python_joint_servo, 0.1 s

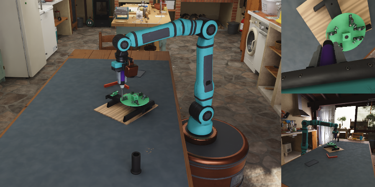R joints -29 0 99 0 81 -101, 582 284 213, 0 0 -100, -77 -64 -1, 29. Base. Camera 379 1782 846, 6 -90 -43, -100 -7 1
arm.servo_j([-0.499, -0.004, 1.722, -0.001, 1.422, -1.771])
arm.gripper.move(0.029)
base.move(0.000, 0.000, 0.000)

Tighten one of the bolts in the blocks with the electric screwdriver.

arm.servo_j([-0.498, -0.003, 1.728, -0.001, 1.416, -1.771])
arm.gripper.move(0.000)
